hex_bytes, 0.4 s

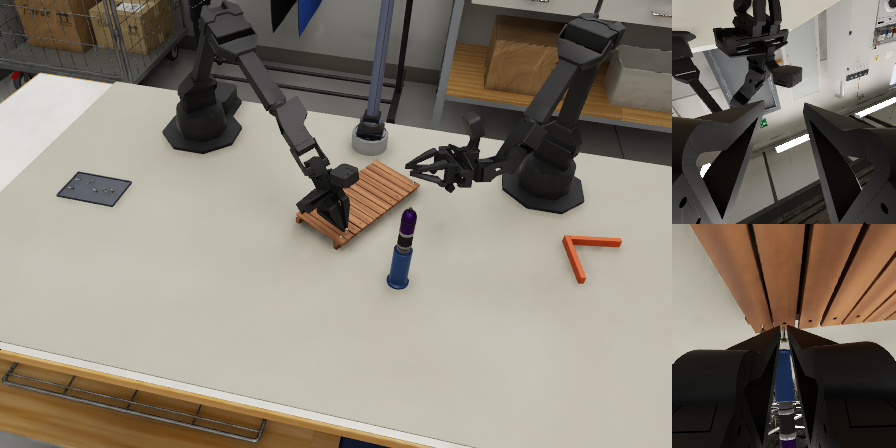R 53 844 886, 47 80 -37, 67 -5 74, 6. L 191 691 908, -99 -1 -13, 13 -26 -96, 36. Camera 887, 3 69 73, 100 -4 0

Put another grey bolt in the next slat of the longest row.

81A8097F87F7806807F97800800800800800800763
